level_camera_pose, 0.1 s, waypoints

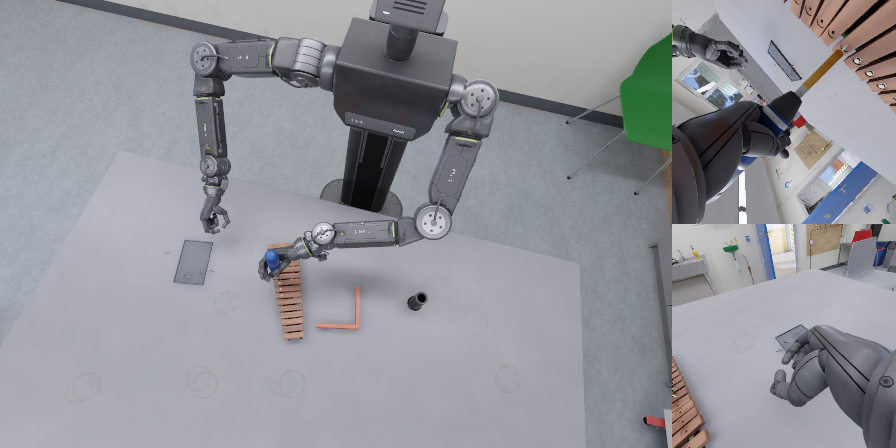R -307 1040 423, 49 68 -55, -80 10 -59, 3, tips 15 28 91, 15 51 92, 5 37 62, -8 34 56, -18 33 50. L -142 977 253, -45 14 -88, 85 -23 -47, 0, tips 14 -48 101, 18 -59 104, 4 -34 103, -10 -49 102, -23 -47 90. Base. Camera 1137, 5 92 40, 100 -5 0
R423760356549568445420510441003t500500500i500500500m500500500r500500500l500500500 L465744313455514412585477453000t500500500i500500500m500500500r500500500l500500500 B500500500

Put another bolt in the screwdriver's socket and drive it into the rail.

R423760356548568445419510442003m500499499 L465745313455514412585478453000t499489494i499503500m501505497 B500501500
